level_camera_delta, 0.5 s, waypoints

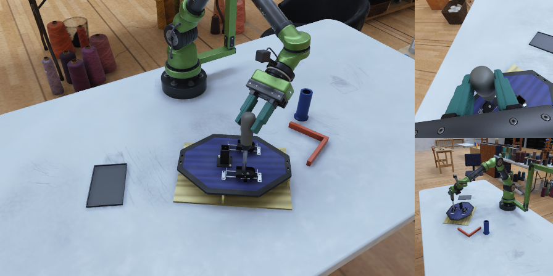R 91 536 624, -53 57 -62, -76 1 66, 34. Camera 768, -1 68 73, 100 1 0

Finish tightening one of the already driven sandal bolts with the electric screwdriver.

R499500499500500500466
